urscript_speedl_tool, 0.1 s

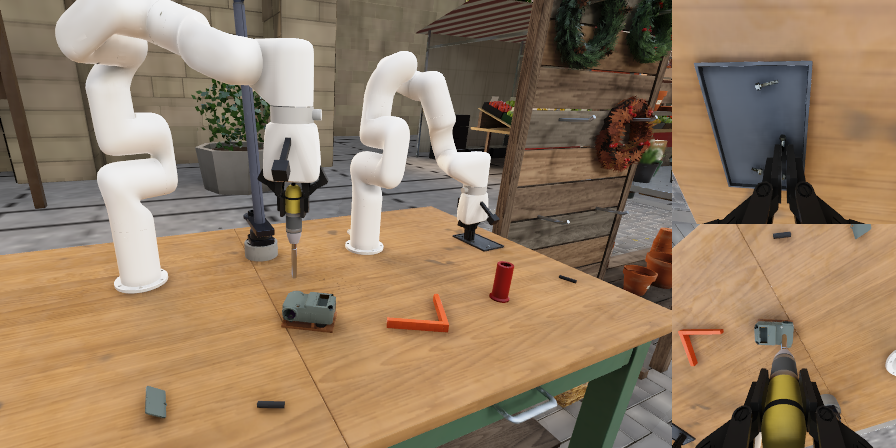R -76 200 682, 0 100 1, -100 0 9, 31. L 481 448 1216, 6 100 5, -90 7 -43, 4. Camera 480, 1 33 94, 100 -3 0

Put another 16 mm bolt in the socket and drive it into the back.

speedl(in_tool([0.000, 0.000, 0.000, 0.00, 0.00, 0.00]), a=5) # right
rq_move(253) # right
speedl(in_tool([0.021, -0.006, 0.013, 0.00, 0.00, 0.00]), a=5) # left
rq_move(234) # left
